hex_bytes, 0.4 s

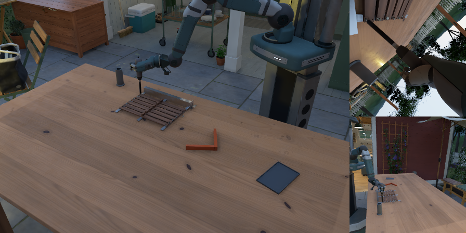R -236 709 1564, -75 8 65, -65 8 -76, 0, tips 35 64 103, 20 38 68, 6 36 69. Base. Camera 880, -1 55 83, 100 1 0

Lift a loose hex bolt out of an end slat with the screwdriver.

80B8017F0800800800FFF800800800800800800800800800800800800
